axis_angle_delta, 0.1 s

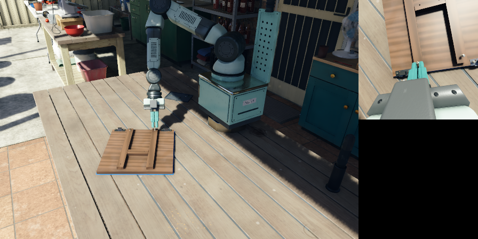R 358 -88 48, 22 43 -88, 87 -49 -3, 6. Camera 830 963 729, -43 -75 -49, -87 50 0

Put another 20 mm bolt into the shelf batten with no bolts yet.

position: 0.1 0.1 -0.2; gripper: 0.0
